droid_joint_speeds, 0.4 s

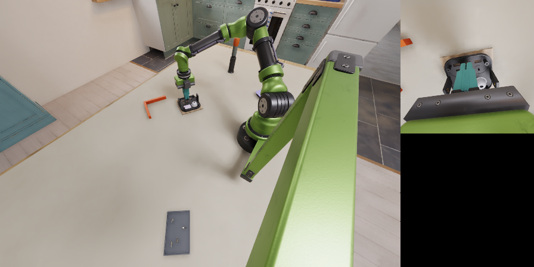R joints 51 58 68 100 -81 78 -132, 435 -38 799, -1 0 -100, -56 -83 0, 1. Camera 21 439 1297, 33 -49 -81, -83 -56 0

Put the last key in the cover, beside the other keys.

[-0.01, 0.03, -0.03, 0.01, -0.02, -0.04, 0.03, 1.00]
